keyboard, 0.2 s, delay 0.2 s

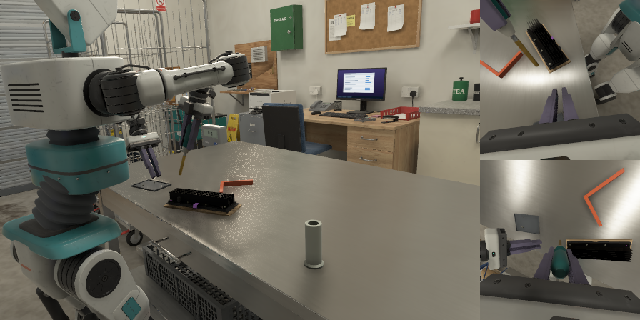R -214 269 1339, -32 95 4, 73 27 -63, 30. L -351 386 1378, 36 83 -42, -76 0 -66, 12. Base. Camera 472, -1 25 97, 100 6 0

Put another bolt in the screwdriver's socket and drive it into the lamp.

R> a1 r1 s3 i1 e9 j1 x30 L> a23 f3 w31 i6 e1 j5
